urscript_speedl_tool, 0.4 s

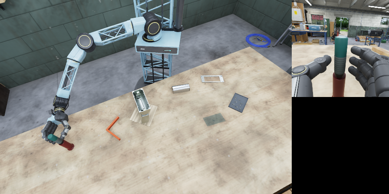R -631 804 286, 25 0 -97, -97 0 -25, 46, tips 0 -36 175, 30 34 177, 0 34 178, -30 34 178. Base. Camera 970, -8 82 56, 100 10 0

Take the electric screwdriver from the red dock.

speedl(in_tool([-0.001, -0.001, 0.002, 0.00, 0.00, 0.00]), a=5)
rq_move(179)
set_thumb([0.000, -0.015, 0.006])
set_index([0.000, 0.005, 0.003])
set_middle([0.000, 0.007, 0.003])
set_ring([0.000, 0.007, 0.003])
set_base([0.000, 0.000, 0.000])
